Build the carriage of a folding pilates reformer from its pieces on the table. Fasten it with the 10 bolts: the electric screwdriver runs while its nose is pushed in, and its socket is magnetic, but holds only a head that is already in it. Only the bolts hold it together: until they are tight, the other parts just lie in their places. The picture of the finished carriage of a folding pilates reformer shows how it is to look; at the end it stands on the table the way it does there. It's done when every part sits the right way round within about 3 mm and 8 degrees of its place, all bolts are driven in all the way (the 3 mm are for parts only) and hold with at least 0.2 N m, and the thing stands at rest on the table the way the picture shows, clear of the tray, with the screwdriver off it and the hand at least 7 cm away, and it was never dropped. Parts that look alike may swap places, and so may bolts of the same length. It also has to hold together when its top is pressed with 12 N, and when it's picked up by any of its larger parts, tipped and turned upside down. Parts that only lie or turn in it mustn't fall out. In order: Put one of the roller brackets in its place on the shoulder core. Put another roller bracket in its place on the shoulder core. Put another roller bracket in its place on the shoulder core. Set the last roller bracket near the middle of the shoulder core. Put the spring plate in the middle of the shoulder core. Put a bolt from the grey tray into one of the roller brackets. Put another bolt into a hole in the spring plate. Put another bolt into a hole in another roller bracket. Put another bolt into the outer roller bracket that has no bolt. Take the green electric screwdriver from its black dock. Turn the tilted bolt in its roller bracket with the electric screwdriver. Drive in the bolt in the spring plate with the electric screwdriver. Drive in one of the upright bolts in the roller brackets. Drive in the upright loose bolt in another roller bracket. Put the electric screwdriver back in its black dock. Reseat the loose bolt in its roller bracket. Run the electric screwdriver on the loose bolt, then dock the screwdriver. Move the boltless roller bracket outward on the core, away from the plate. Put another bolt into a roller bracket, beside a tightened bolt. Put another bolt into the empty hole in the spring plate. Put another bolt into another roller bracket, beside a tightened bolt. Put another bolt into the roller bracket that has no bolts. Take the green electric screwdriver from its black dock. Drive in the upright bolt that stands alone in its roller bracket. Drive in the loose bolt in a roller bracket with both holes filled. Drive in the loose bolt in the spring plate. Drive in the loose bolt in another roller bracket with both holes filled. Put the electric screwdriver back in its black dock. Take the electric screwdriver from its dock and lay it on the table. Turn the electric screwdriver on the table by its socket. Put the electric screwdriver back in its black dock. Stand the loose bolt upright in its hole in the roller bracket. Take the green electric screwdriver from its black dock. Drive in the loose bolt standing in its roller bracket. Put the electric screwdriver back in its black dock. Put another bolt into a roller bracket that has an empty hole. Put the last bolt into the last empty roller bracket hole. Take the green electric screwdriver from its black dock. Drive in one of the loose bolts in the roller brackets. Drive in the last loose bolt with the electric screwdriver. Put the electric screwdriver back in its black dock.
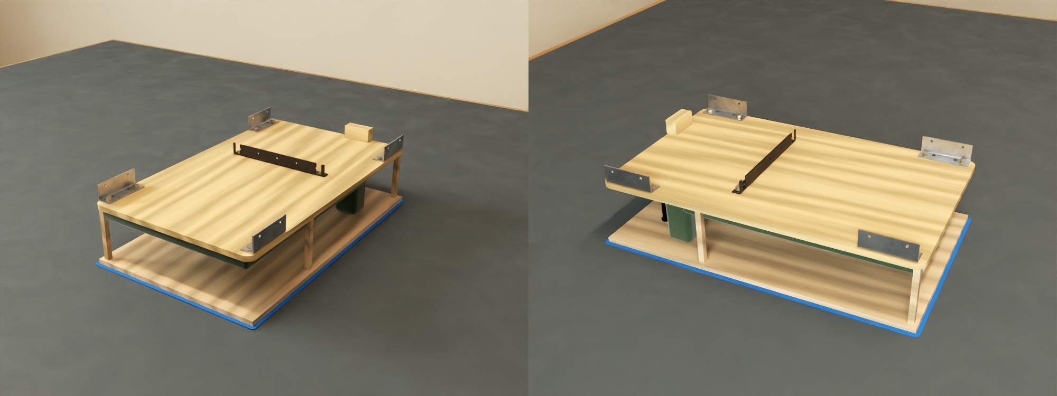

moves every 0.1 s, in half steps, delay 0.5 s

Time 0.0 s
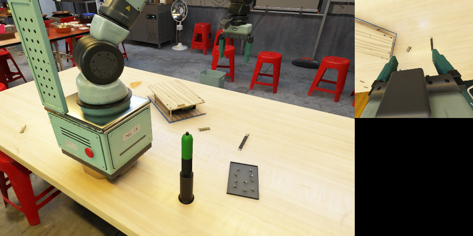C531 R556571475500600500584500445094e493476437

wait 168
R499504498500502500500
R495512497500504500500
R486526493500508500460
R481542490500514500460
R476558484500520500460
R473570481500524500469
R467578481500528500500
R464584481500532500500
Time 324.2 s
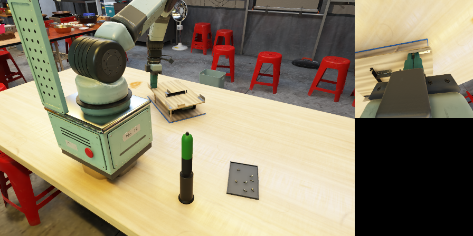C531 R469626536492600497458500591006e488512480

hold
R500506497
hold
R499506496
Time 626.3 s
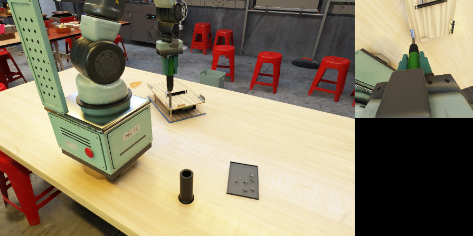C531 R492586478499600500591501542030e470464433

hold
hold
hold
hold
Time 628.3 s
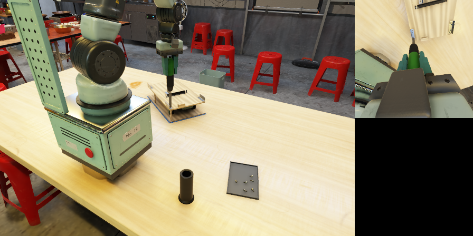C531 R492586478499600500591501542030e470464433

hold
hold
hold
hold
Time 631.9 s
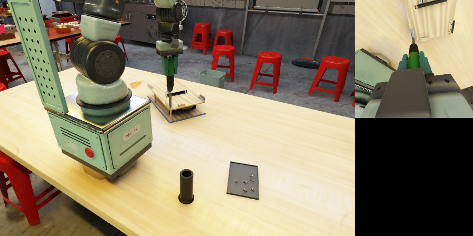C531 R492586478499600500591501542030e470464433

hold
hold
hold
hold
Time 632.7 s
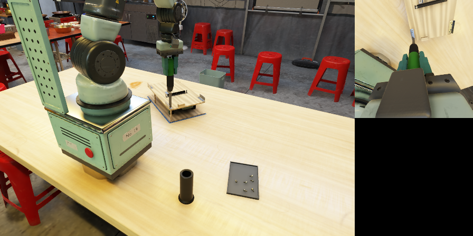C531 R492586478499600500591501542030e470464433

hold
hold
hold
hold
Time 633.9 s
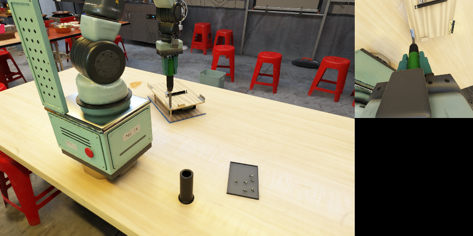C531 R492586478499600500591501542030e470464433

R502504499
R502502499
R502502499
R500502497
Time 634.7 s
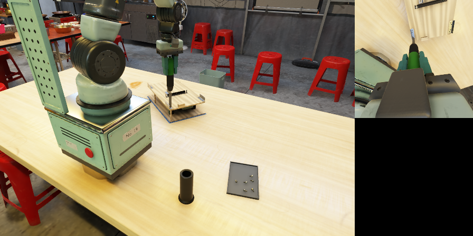C531 R492586478499600500591501542030e469464432

R500500500
hold
R500500500
hold
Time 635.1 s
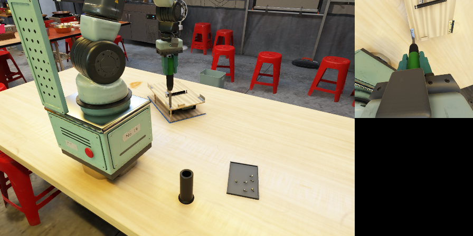C531 R492585478500600499591501542030e469463432

R500498500
hold
hold
hold
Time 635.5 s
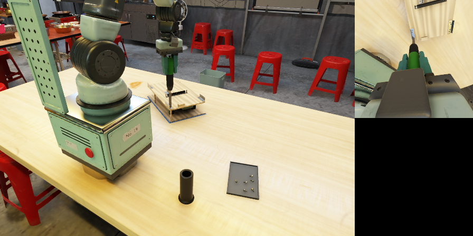C531 R492585478500600500591500542030e469463432

R500500500
hold
hold
hold
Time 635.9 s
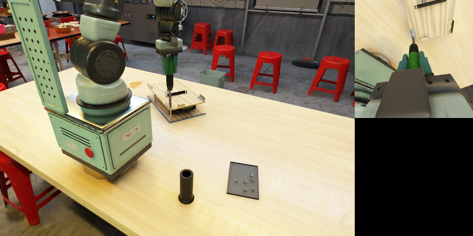C531 R492585478500600500591500542030e469463432

hold
hold
hold
hold
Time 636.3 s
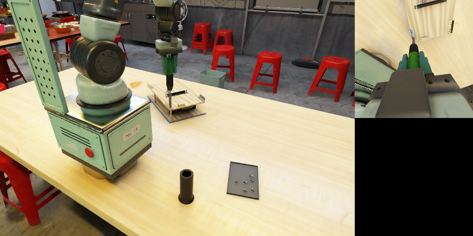C531 R492585478500600500591500542030e469463432

hold
hold
hold
hold
hold
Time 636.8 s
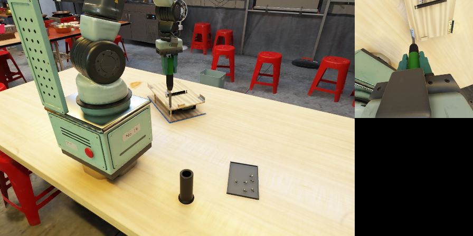C531 R492585478500600500591500542030e469463432

hold
hold
hold
hold
hold
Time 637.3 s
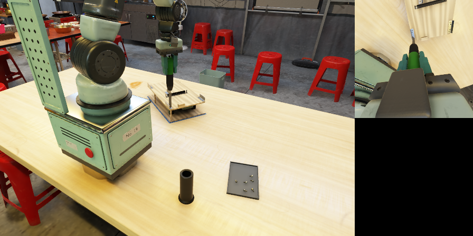C531 R492585478500600500591500542030e469463432

hold
hold
R500502500
R500500500
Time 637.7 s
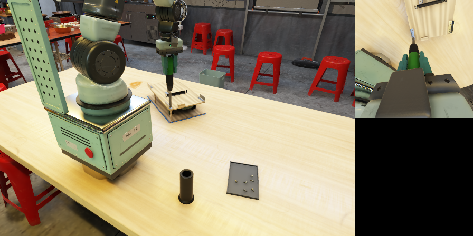C531 R492585478500600500591500542030e469463432

hold
hold
hold
hold
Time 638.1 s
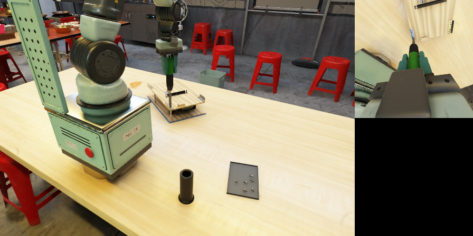C531 R492585478500600500591500542030e469463432

hold
hold
hold
hold
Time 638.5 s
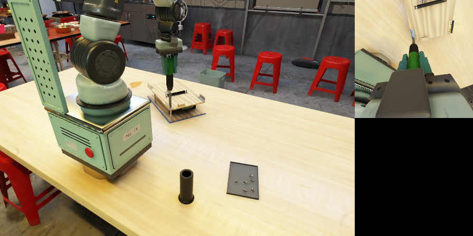C531 R492585478500600500591500542030e469463432

hold
hold
hold
hold
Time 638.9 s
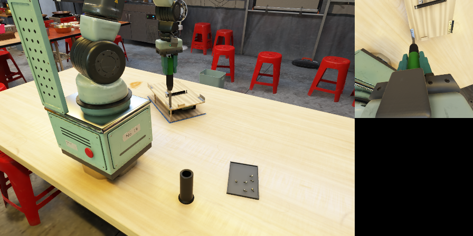C531 R492585478500600500591500542030e469463432

hold
hold
hold
hold
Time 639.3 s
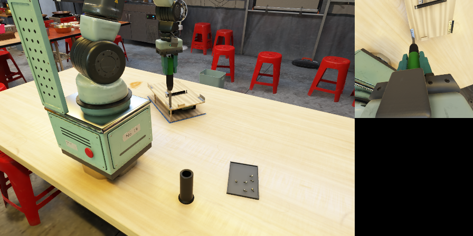C531 R492585478500600500591500542030e469463432

hold
R500500500
hold
hold
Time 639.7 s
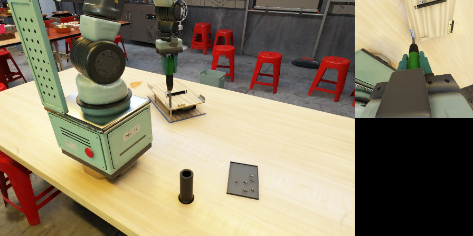C531 R492585478500600500591500542030e469463432

hold
hold
hold
hold
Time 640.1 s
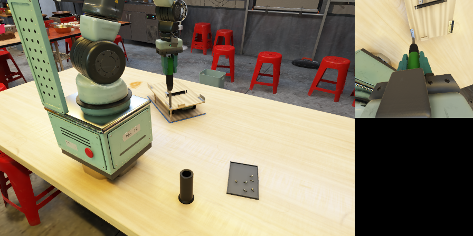C531 R492585478500600500591500542030e469463432

hold
hold
hold
hold
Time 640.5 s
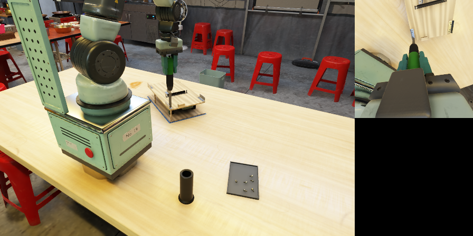C531 R492585478500600500591500542030e469463432

hold
hold
hold
hold
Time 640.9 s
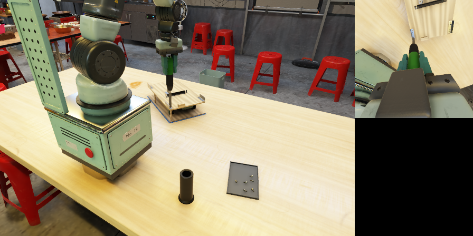C531 R492585478500600500591501542030e469463432

hold
hold
hold
hold
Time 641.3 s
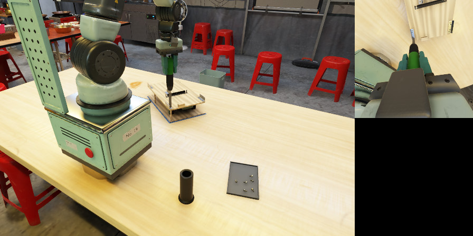C531 R492585478500600500591500542030e469463432

R501500502500500500500
hold
hold
R500500500
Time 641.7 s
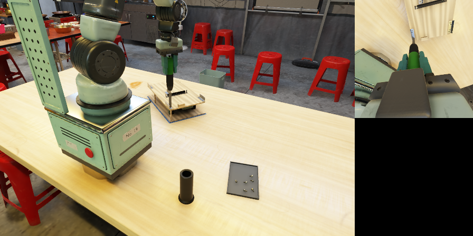C531 R492585478500600500591500542030e468463432

hold
hold
hold
hold
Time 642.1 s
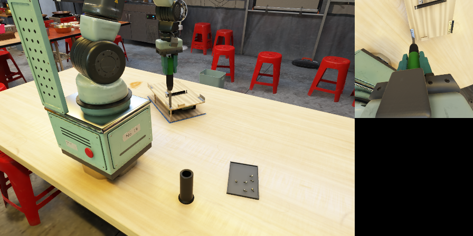C531 R492585478500600500591500542030e469463432

hold
hold
hold
hold
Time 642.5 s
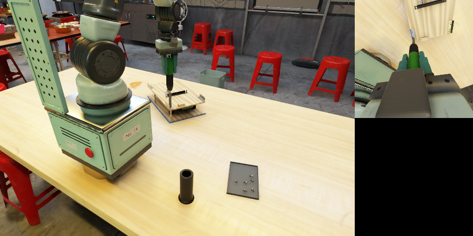C531 R492585478500600500591500542030e469463432

hold
hold
hold
R500502500
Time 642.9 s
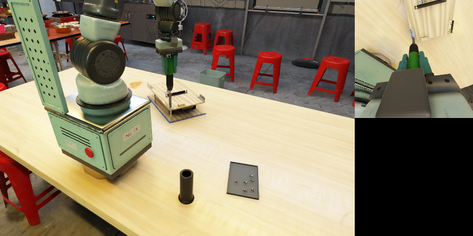C531 R492585478500600500591500542030e469463432

R500502500
hold
R500500500
R500500503499500498500
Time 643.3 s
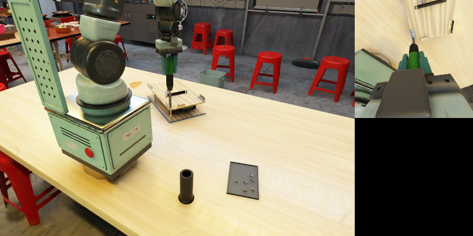C531 R492585478500600500591500542029e469463432

R498500504496500498500
R498500510493500498500
R495500512492500497500
R493500517488500495500
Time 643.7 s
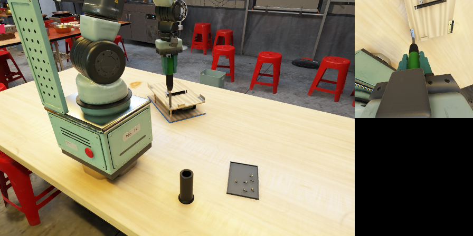C531 R492585478500600500591500542030e469463432

R492500518488500495500
R493500517488500495500
R493500517488500495500
R493500517488500495500
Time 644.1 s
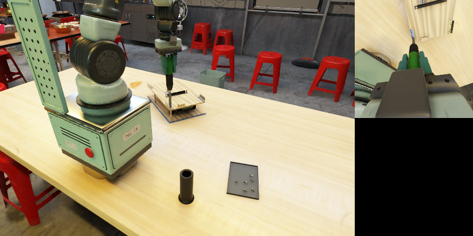C531 R491585480501600496591500542030e468464435

R495500515489500496500
R495500510492500497500
R497502505495500497500
R498502501
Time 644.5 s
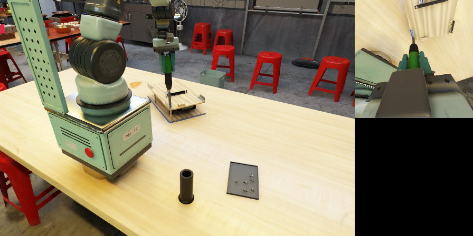C531 R490585484506599487591500542030e468466441

hold
R500500500
hold
hold
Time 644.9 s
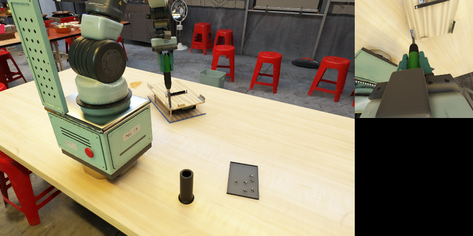C531 R489586486508598481591500542030e468468445

hold
hold
hold
Re491500505
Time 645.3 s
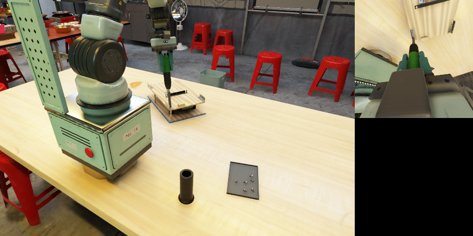C531 R489586486509598480591501542030e468468445

hold
R500500500
hold
hold
